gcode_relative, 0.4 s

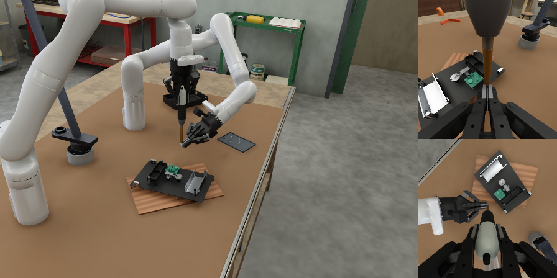R 389 99 308, 4 -1 -100, -61 -79 -1, 31. L 407 117 117, -55 -66 -52, -77 64 0, 2. Camera 830 -972 829, -25 82 -51, 94 33 6

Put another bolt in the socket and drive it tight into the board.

T1 G91 G1 X0.3 Y0.2 Z0.0 A0.3 B-0.3 C-15.2 S20.7
T2 G91 G1 X0.0 Y0.0 Z0.0 A0.0 B0.0 C0.0 S0.0
